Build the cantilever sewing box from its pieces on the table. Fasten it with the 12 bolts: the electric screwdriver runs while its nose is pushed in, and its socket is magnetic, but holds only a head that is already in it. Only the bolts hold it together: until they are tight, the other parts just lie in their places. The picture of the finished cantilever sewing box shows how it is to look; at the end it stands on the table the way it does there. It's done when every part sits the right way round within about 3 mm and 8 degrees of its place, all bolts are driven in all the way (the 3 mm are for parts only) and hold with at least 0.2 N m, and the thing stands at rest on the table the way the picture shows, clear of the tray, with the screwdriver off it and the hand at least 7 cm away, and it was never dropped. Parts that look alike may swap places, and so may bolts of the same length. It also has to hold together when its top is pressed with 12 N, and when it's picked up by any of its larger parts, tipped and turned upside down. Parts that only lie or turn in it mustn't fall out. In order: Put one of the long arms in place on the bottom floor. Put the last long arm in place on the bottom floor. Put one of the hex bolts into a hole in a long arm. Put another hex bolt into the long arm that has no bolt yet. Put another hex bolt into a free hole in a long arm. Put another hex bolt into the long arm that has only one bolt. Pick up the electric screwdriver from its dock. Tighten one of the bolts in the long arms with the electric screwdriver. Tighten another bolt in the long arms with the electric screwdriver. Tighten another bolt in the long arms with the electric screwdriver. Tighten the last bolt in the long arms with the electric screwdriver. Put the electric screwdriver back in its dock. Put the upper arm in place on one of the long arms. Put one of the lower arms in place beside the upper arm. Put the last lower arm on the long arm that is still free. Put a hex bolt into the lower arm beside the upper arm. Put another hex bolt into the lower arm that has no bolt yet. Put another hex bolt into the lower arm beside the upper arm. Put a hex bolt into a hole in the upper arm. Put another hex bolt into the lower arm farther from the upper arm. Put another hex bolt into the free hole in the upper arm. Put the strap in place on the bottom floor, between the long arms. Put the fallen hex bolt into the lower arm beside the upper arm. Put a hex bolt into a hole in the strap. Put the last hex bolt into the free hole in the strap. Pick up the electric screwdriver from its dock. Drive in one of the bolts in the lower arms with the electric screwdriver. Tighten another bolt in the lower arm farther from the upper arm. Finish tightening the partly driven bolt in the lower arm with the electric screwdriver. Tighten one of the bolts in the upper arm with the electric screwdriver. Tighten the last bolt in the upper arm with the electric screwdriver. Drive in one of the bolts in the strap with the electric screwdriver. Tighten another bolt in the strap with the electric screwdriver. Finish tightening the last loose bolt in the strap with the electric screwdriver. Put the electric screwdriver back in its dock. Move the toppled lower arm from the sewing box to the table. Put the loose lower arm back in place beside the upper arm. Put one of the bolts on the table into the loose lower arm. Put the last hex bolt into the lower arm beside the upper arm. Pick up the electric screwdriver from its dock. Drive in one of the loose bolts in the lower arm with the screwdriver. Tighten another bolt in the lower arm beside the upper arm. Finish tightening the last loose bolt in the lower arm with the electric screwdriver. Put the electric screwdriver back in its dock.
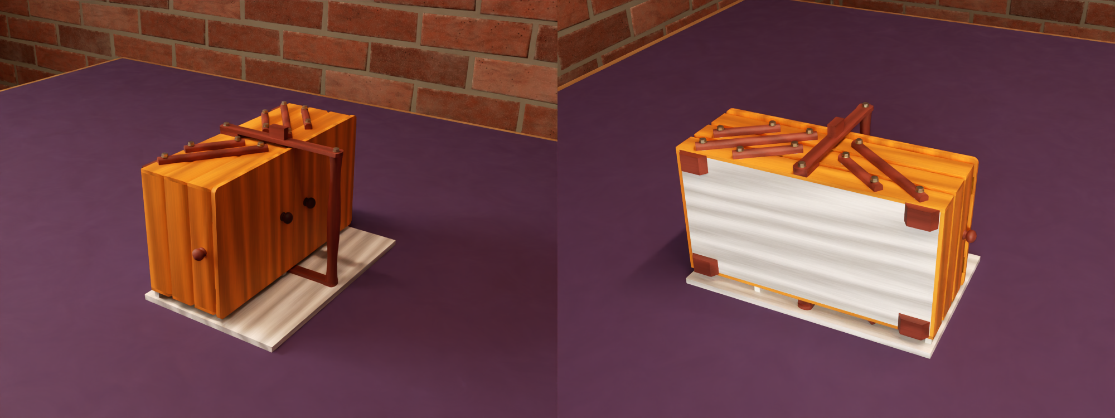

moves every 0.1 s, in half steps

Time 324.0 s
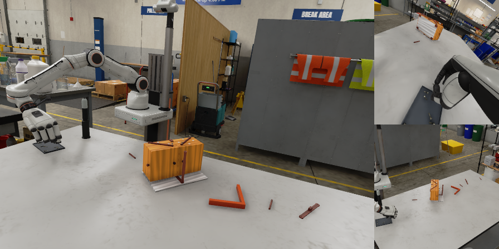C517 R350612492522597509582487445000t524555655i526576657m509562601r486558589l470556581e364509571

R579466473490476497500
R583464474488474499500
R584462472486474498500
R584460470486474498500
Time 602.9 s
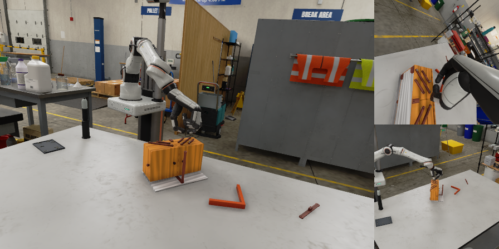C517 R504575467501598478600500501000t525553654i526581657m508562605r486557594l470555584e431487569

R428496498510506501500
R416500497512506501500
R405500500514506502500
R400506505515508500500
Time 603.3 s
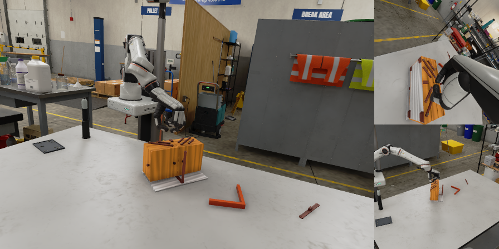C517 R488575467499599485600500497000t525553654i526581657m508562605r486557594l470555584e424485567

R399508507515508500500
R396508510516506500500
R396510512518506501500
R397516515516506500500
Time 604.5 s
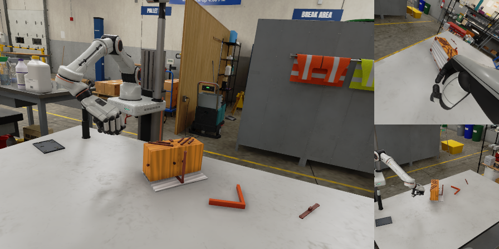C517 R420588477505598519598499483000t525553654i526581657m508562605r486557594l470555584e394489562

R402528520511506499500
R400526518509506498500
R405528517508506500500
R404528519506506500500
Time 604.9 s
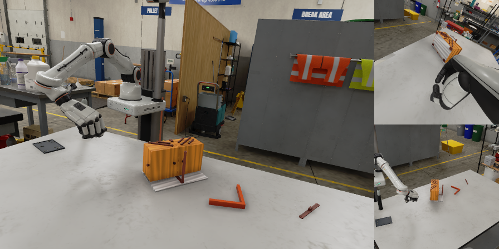C517 R398594481507597525597498478000t525553654i526581657m508562605r486557594l470555584e383494561

R405530517506506500500
R405530517504508501500
R407528517504508501500
R405526517502508501500
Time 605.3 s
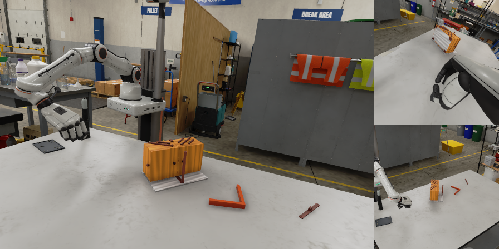C517 R380600484510596527596498472000t525553654i526581657m508562605r486557594l470555584e372501561

R405528517501510502500
R405528517501510502500
R407528517499510502500
R408528520499512504500
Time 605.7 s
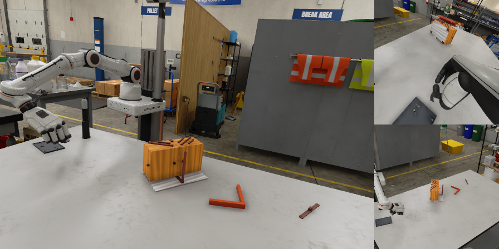C517 R356608487512596527593499464000t525553654i526581657m508562605r486557594l470555584e362509562

R405526523499512504500
R403524523497512505500
R410522522497512505500
R422520521497512505500
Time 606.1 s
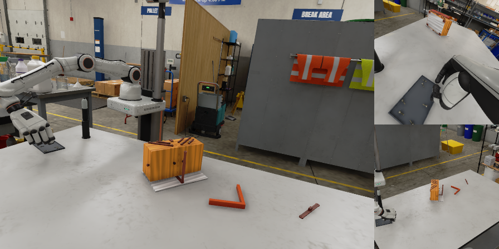C517 R336613492512596524589500455000t525553654i526581657m508562605r486557594l470555584e352516566

R435518518497510505500
R444514517497508505500
R457514514497508503500
R469518508
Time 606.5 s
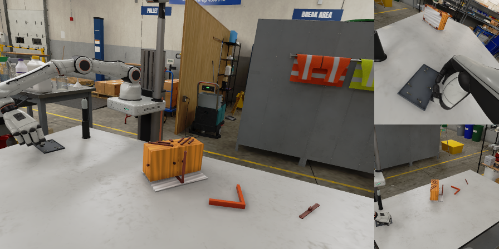C517 R325618495512597522586501449000t525553654i526581657m508562605r486557594l470555584e346520570

R483512504499502502500
hold
hold
hold
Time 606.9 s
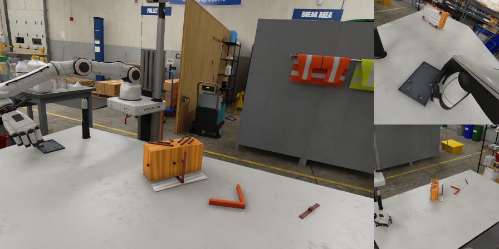C517 R323619495512597522586501449000t525553654i526581657m508562605r486557594l470555584e345523570

hold
hold
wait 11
R501498504499500502500
R507500512502496507500
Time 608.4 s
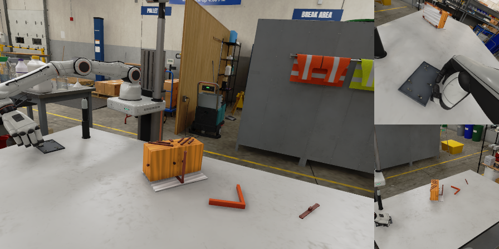C517 R323619495511597522586502449000t525553654i526581657m508562605r486557594l470555584e346522570

R514504518507490512500
R514508516507490514500
R509512513505494512500
R504510507
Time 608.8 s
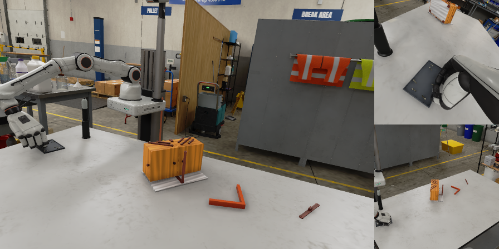C517 R325621499501596527588512454000t525553654i526581657m508562605r486557594l470555584e349515569

R503508503
hold
hold
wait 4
R499498504
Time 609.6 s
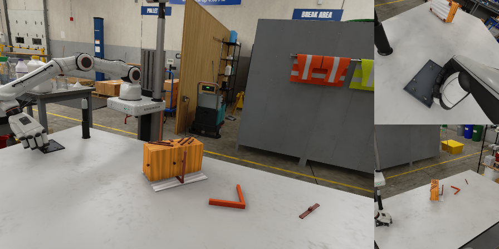C517 R326622499500596527588512454000t525553654i526580657m508562605r486557594l470555584e349516569

hold
hold
R499500502
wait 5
Rt499503500i500497500
Rt500505500i501495500
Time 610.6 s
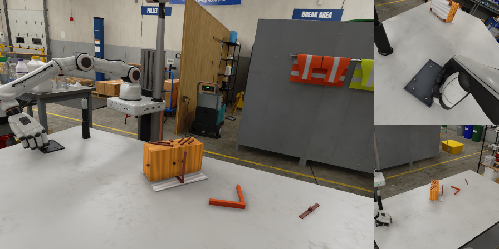C517 R325622499500596527588512454000t525554654i526580657m508562605r486557594l470555584e349516569

R501500502
Rt500504500i500495500
Rt500500499i500499499m500500499r500500499
R501494502m500500498r500500497l500501498
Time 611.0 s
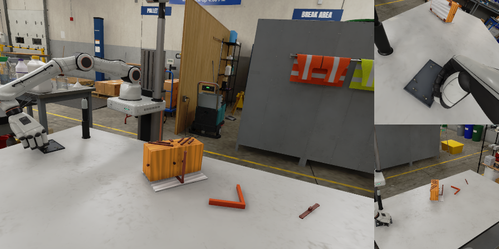C517 R325622499500596527588512454000t524556655i526577657m508561605r486557594l470555584e349515569

R499490502m500501497
R499486502r500500497l501501498
R499486502m500500498l501500498
R502486501
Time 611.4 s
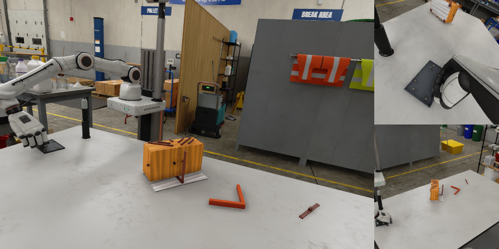C517 R325620499500596527588512454000t524555654i526577656m509562602r486557590l470556582e349514569

R502488501l500500499
R501492502
hold
R499498502
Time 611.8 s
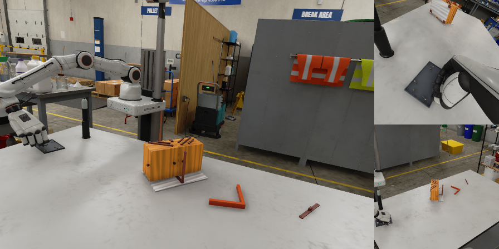C517 R325619499500596527588512454000t524555654i526577656m509562601r486557590l470556581e349513569

hold
hold
Rm500500499
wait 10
R511492499500498500500
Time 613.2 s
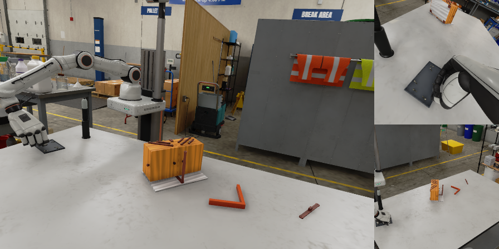C517 R325619499500596527588512454000t524555654i526577656m509562600r486557590l470556581e349513569

R523482491500496500500
R537474485498496499500
R546474481497496497500
R560474476497494497500
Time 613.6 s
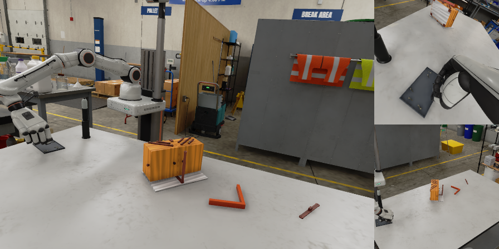C517 R331615496500597526589512456000t524555654i526577656m509562600r486557590l470556581e353509568

R571472473497492497500
R580468471495490497500
R585466468495490497500
R589464469492490498500
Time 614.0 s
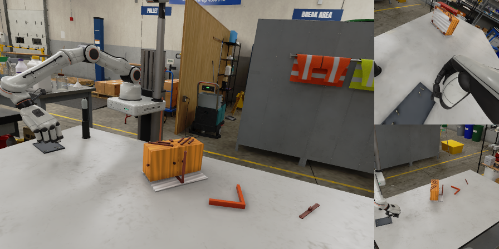C517 R347609489500597523592509462000t524555654i526577656m509562600r486557590l470556581e361502565

R588462471492490498500
R588460473490490497500
R590462472490490497500
R589462474490492497500
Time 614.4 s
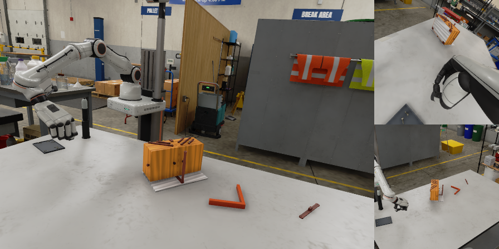C517 R369600481499599516595506470000t524555654i526577656m509562600r486557590l470556581e371494564

R591458474488492499500
R591458474486490498500
R591462476486490498500
R589464474486492498500
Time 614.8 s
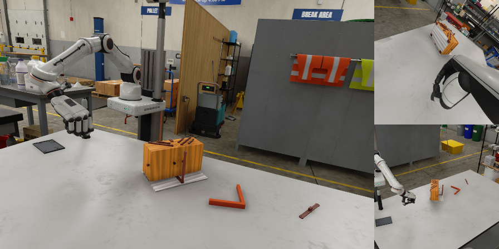C517 R390592474498600506597503477000t524555654i526577656m509562600r486557590l470556581e381487565

R590462472484492500500
R589464475484490500500
R592466480484490500500
R592468478482492499500
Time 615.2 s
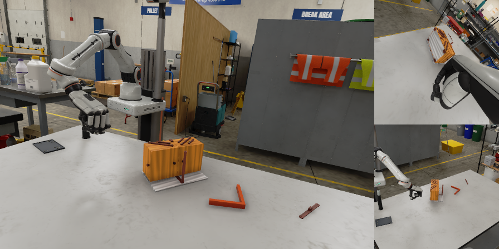C517 R407586468497600496598502483000t524555654i526577656m509562600r486557590l470556581e391481567

R590468478482492499500
R590470480482492499500
R592474480482492499500
R591476482480492499500
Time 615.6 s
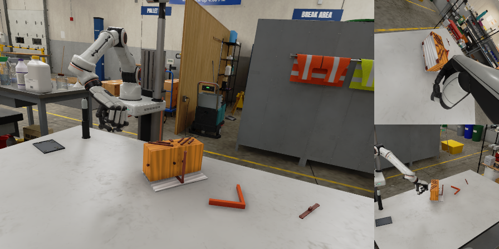C517 R430579462497598481599501489000t524555654i526577656m509562600r486557590l470556581e400478569

R591478484479492501500
R593478485482492499500
R598482488482492499500
R600488491482492499500
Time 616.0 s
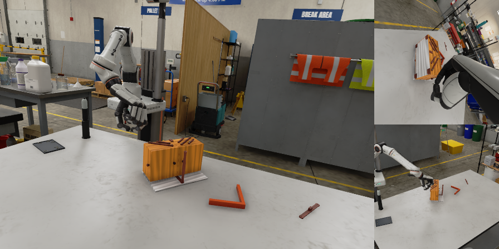C517 R451575457498595468600500495000t524555654i526577656m509562600r486557590l470556581e408476571

R598492496482492499500
R591500499484494498500
R584504501486494498500
R574508503488494499500
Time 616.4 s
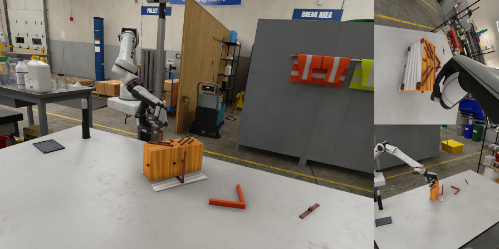C517 R472574456500591458600500500000t524555654i526577656m509562600r486557590l470556581e416476572

R563512506490496499500
R546516506492498498500
R533518507494498498500
R517516505496498499500
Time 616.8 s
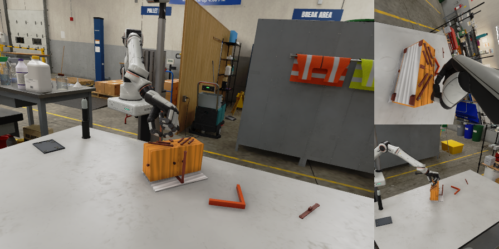C517 R483578456500588453600501502000t524555654i526577656m509562600r486557590l470556581e421478572

R506514502
R498510501
hold
hold
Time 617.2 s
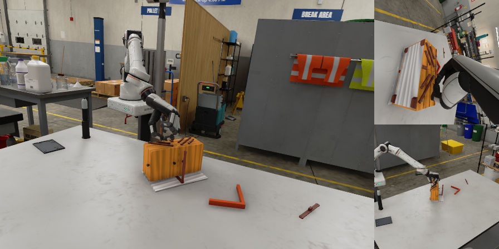C517 R484580456501588452600500503000t524555654i526577656m509562600r486557590l470556581e422479571

R499496502
hold
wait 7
R504498507
R511500515
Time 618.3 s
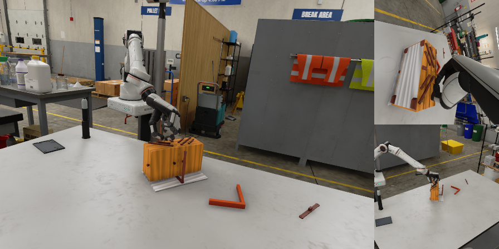C517 R485580456501588452600500503000t524555654i526577656m509562600r486557590l470556581e422479571

R515500520
R515502522
R514504518
R511504515
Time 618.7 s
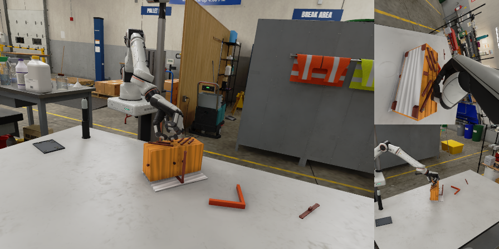C517 R488582460501588452600500503000t524555654i526577656m509562600r486557590l470556581e423477573

R508502510
R502500507
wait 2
R499498502
hold
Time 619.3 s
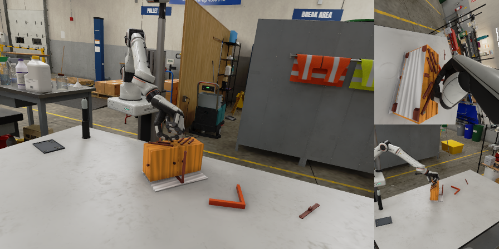C517 R489582461501588452600500503000t524555654i526577656m509562600r486557590l470556581e424477573

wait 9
R499500502
R499502502
R499502502
hold
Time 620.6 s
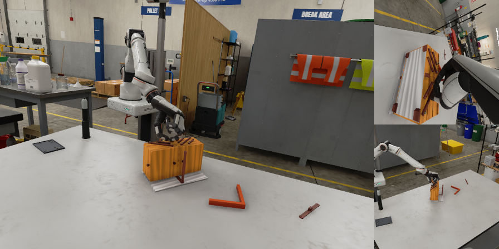C517 R489583461501588452600500503000t524555654i526577656m509562600r486557590l470556581e424477573

R502498501
hold
R499498502496500499500
R497498503494500498500
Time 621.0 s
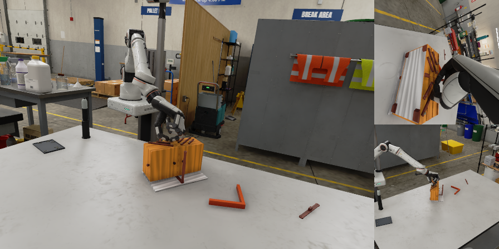C517 R489583461501588452600500503000t524555654i526577656m509562600r486557590l470556581e424477573

R497498503492500500500
R497498503490500499500
R498498506490500499500
R498498506489500501500
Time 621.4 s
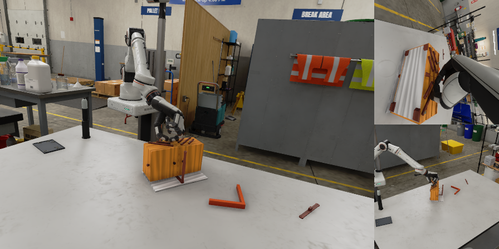C517 R489583461502584446600500503000t524555654i526577656m509562600r486557590l470556581e424475575

R501498504489500501500
R501498504492500500500
R498498506492500500500
R499498504490500499500
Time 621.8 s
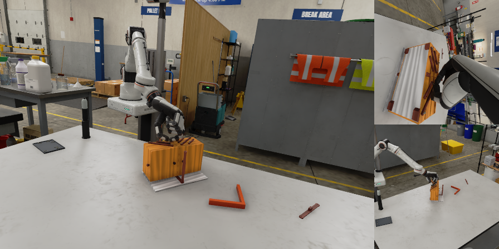C517 R489583461501580440600500502000t524555654i526577656m509562600r486557590l470556581e424473577

R501498504490498499500
R501498504492500500500
R499498504492500500500
R499498504492500500500
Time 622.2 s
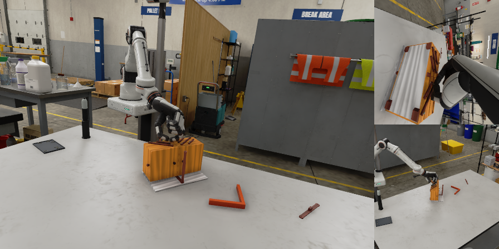C517 R489582461502576435600500503000t524555654i526577656m509562600r486557590l470556581e424472578

R499498504494500500500
R499498504494500498500
R498498506492500498500
R499498504492500500500
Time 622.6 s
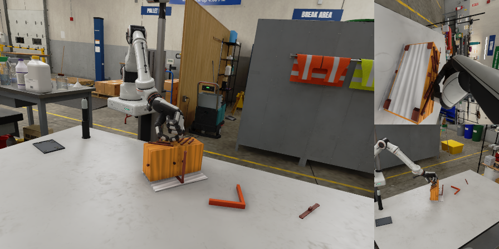C517 R489582461502572431600500503000t524555654i526577656m509562600r486557590l470556581e424471579

R499498504492500500500
R499500504492500500500
R499498504492500500500
R499498504492500500500
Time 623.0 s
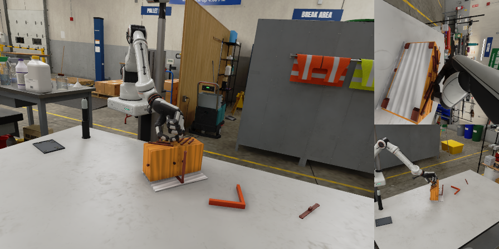C517 R489582461502568427600500503000t524555654i526577656m509562600r486557590l470556581e424471579

R499498504492500500500
R499498504492500500500
R499498504492500500500
R499500504492500500500
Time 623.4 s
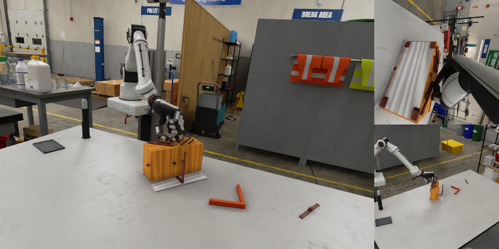C517 R489582461502563423600500503000t524555654i526577656m509562600r486557590l470556581e425471580

R499500504490500499500
R498500506490500499500
R498500506490500499500
R499498504487500501500
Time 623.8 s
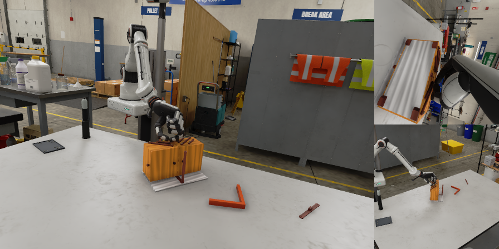C517 R489582462502557418600500502000t524555654i526577656m509562600r486557590l470556581e425470580

R499500504487500501500
R499500504492500500500
hold
hold
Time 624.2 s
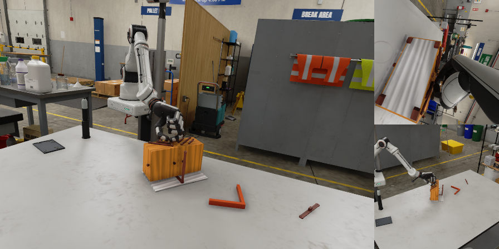C517 R489582462502552415600500502000t524555654i526577656m509562600r486557590l470556581e426471580

hold
hold
hold
R499498504496500499500
R499498504492500500500
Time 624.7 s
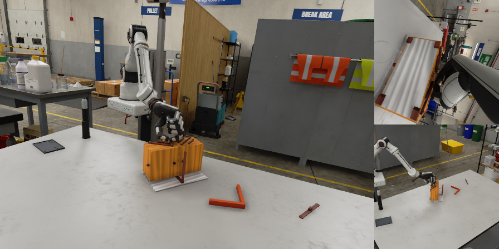C517 R489582462502552415600500502000t524555654i526577656m509562600r486557590l470556581e426471580

R499500504489500501500
R499500504488500499500
R498502506490500499500
R498502506492500500500
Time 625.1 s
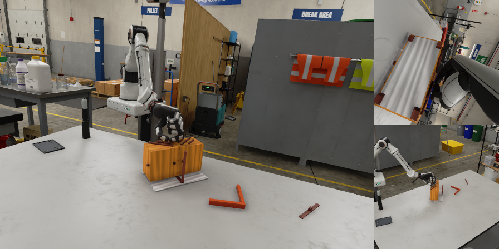C517 R489582462502545411600500503000t524555654i526577656m509562600r486557590l470556581e426472579

R501500504
hold
hold
hold
